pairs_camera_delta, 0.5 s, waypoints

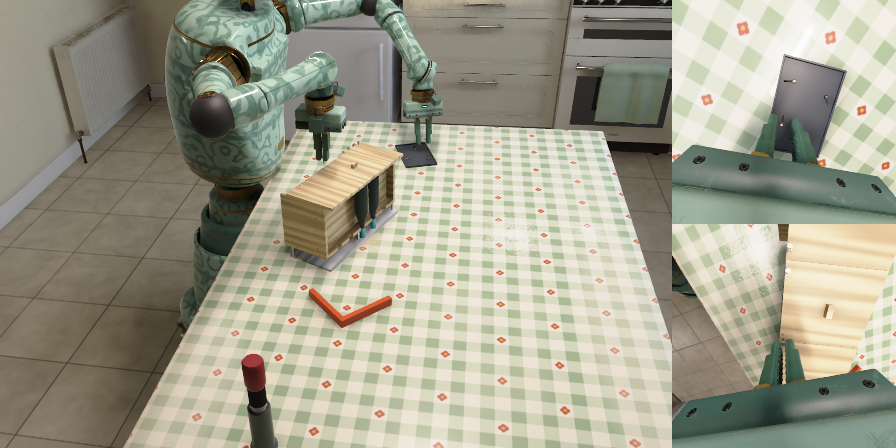R -32 -165 1651, 4 84 54, 96 12 -26, 6. L 266 -256 2099, 7 94 35, -99 11 -11, 20. Base. Camera 1723, -4 -84 -54

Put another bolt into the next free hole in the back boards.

R: position x=+0 y=+4 z=+3 rotation rx=+0.0 ry=+0.0 rz=+0.1 grip=-3 | L: position x=+1 y=+10 z=+3 rotation rx=+0.1 ry=-0.3 rz=-0.1 grip=-11 | base forward=+0 left=+0 turn_left=+0.0
